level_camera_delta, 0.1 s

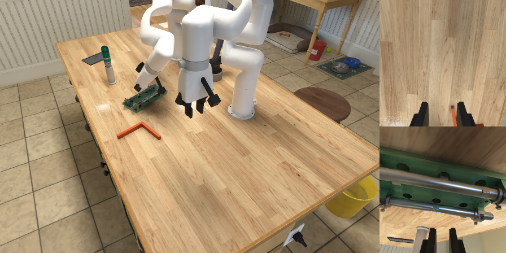R -235 674 1070, -52 80 31, -44 6 -89, 15. L 16 502 669, -1 100 0, -83 0 -56, 34. Camera 771, 0 66 76, 100 0 0

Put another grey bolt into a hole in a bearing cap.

R492490549501506490503 L500500500
